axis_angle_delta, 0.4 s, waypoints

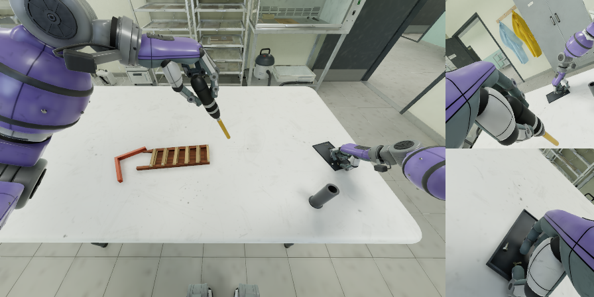R 536 -508 762, 3 1 -100, 92 39 3, 11, tips 18 29 106, 18 65 108, 7 43 74, -10 41 66. L 461 38 1136, 10 -40 -91, -34 85 -41, 22, tips 15 -25 125, 24 -62 125, 6 -61 125, -10 -43 56. Base. Head 0 50. Camera 163 1 1308, 64 0 -77, 0 -100 0

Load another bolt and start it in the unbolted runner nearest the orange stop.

right position: -0.1 0.2 -0.2; rotation: 0.29 -0.81 0.51 0.3; gripper: 1.2; thumb: -0.2 -0.2 0.3; index: 0.0 0.0 0.0; middle: 0.0 0.0 0.0; ring: 0.0 0.0 -0.1
left position: 0.0 -0.1 0.1; gripper: 0.7; thumb: 0.1 -2.3 -0.7; index: -0.2 0.9 -0.3; middle: -0.1 1.2 -0.5; ring: 0.0 0.0 0.0
base: 0.0 0.0 0.0
